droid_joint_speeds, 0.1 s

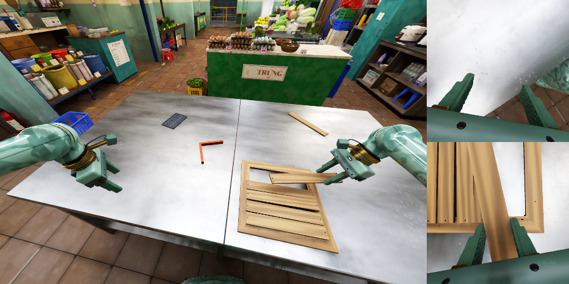R joints 30 63 -17 90 126 -112 -44, 448 -415 101, 0 42 -91, 100 0 0, 38. L joints 67 76 -67 120 109 -89 8, 423 328 134, 10 -18 -98, -87 -50 0, 72. Torso joints 288. Base. Head -1 45. Camera 169 0 565, 71 -1 -71, -1 -100 0

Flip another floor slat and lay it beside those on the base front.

[0.01, -0.01, -0.01, 0.00, 0.00, -0.01, 0.01, 0.74, 0.00, 0.00, 0.00, -0.01, 0.00, 0.01, -0.02, 0.34, 0.000, -0.031, -0.212, -0.22, 0.00, 0.00]
